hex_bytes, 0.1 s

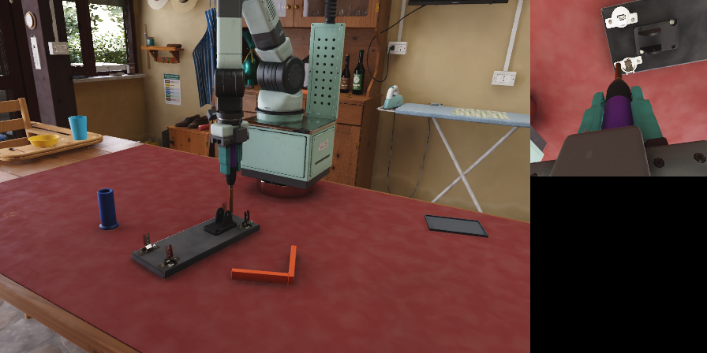R -85 323 994, 0 100 0, -64 0 -77, 30. Camera 1240, 1 33 94, 100 -2 0

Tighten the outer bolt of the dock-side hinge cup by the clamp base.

8008007F2800800800FEC
